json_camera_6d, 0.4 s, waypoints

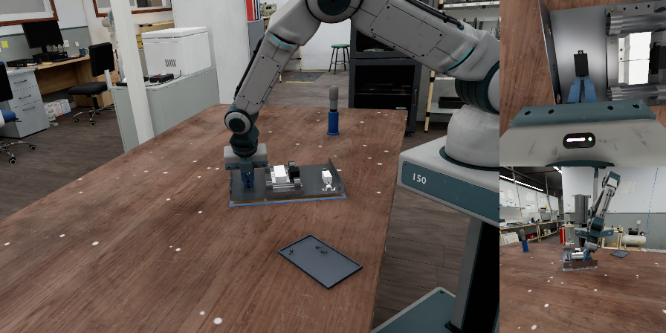R -4 46 1054, 7 74 66, 100 -8 -2, 6. Base. Camera 497, -7 -91 -40
{"arm": {"position": [-0.004, 0.046, 1.054], "rotation": [-0.038, -0.663, 0.748, 0.997, -0.076, -0.017], "gripper": 0.006}, "base": [0.000, 0.000, 0.000]}

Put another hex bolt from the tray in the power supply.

{"arm": {"position": [-0.003, 0.050, 1.057], "rotation": [-0.038, -0.663, 0.748, 0.997, -0.076, -0.017], "gripper": 0.004}, "base": [0.000, 0.000, 0.000]}
